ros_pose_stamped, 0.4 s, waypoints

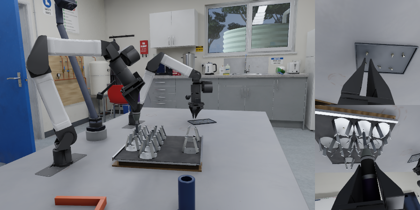R 256 -92 182, 47 25 -84, -47 88 0, 33. L 401 432 35, 3 -8 -100, 90 44 -1, 10. Camera 672 -941 344, -34 93 -16, 94 34 -3
right_pose: {position: {x: 0.2557, y: -0.0923, z: 0.1815}, orientation: {x: -0.231, y: 0.932, z: 0.069, w: 0.271}}
right_gripper: {position: 0.0329}
left_pose: {position: {x: 0.4007, y: 0.4316, z: 0.0355}, orientation: {x: 0.529, y: 0.848, z: -0.026, w: 0.034}}
left_gripper: {position: 0.0105}

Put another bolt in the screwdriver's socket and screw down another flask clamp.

right_pose: {position: {x: 0.2563, y: -0.0915, z: 0.1791}, orientation: {x: -0.231, y: 0.932, z: 0.069, w: 0.271}}
right_gripper: {position: 0.0229}
left_pose: {position: {x: 0.4008, y: 0.4316, z: 0.0355}, orientation: {x: 0.529, y: 0.848, z: -0.026, w: 0.034}}
